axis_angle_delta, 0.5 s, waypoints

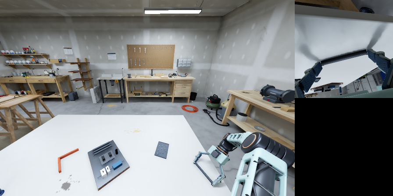R 439 -240 12, -22 60 -77, -94 -35 0, 138. Base. Camera 13 135 719, 93 0 -37, 0 -100 0

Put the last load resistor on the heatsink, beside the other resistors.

position: 0.0 0.0 0.1; gripper: 12.6
base: 0.0 0.0 0.0
